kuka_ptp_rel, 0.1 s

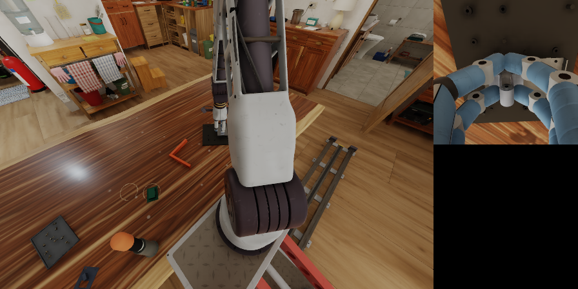R joints 37 37 119 1 23 5, 667 -284 825, 2 -1 -100, 73 -68 2, 0, tips 18 -6 146, 18 5 145, -18 13 146, -18 -12 146. Torso joints 410. Base. Head -45 50. Camera 266 136 1376, 45 -45 -77, -71 -71 0

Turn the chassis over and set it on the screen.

PTP_REL {A1 -0.04, A2 0.29, A3 -0.10, A4 0.00, A5 -0.20, A6 0.03}
